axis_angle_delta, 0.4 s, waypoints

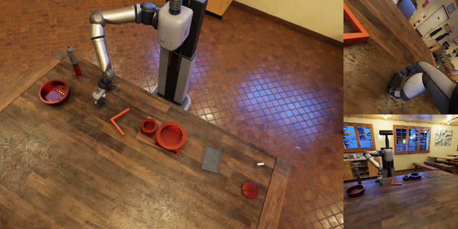R 544 -205 21, 0 0 -100, 96 -29 0, 20, tips 13 17 104, 13 62 105, 5 38 53, -9 36 47. Base. Camera 1057 437 1168, -50 -17 -85, -47 88 10

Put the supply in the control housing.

position: 0.1 -0.1 2.4; rotation: 0.53 0.56 0.63 0.1; gripper: 0.5; thumb: 0.0 0.8 -0.1; index: 0.1 -0.8 -0.1; middle: 0.0 0.0 0.0; ring: 0.0 0.0 0.0
